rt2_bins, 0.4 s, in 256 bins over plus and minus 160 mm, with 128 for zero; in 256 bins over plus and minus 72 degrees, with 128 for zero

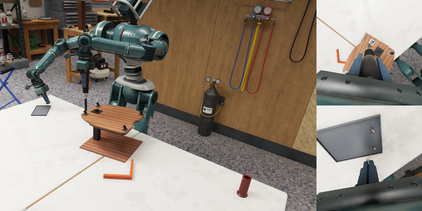R 419 -393 53, -24 27 -93, -74 -67 0, 2. L 565 122 362, 1 0 -100, -89 -46 -1, 35. Base. Camera 1405 1003 808, -80 -44 -41, -52 85 10

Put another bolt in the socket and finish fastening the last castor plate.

0 128 128 128 128 128 128 255 128 129 138 128 128 128 208 128 128 128
